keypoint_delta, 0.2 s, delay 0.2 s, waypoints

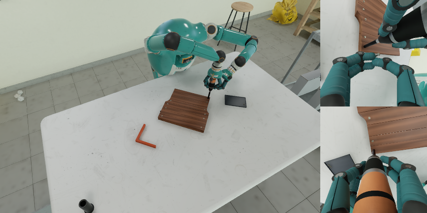R 331 916 937, 0 100 -1, -90 0 44, 25, tips 0 -22 145, 12 22 146, -12 19 146. L 360 960 973, -67 67 -33, -75 -58 32, 0, tips 0 5 128, 12 -4 130, -12 -5 130. Base. Camera 1065, -1 77 64, 100 1 0

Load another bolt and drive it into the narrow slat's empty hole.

R499494499487500508513500495t500515494i500485495m500492497 L500500500501500500501500500t500498499i500502499m500502499 B500501500
